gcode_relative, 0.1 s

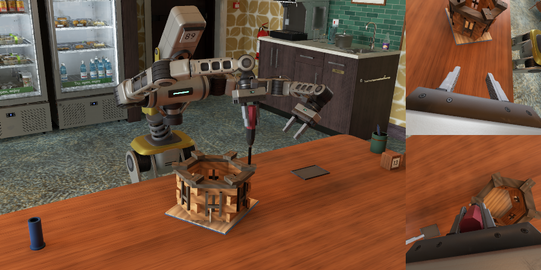R 532 57 343, 30 -4 -95, -14 -99 0, 30. L 444 334 227, -11 -66 -74, -99 4 11, 60. Base. Camera 1688 -857 827, -80 49 -34, 52 85 1

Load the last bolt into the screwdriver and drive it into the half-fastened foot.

T1 G91 G1 X0.3 Y0.2 Z-0.6 A0.0 B0.0 C0.0 S0.0
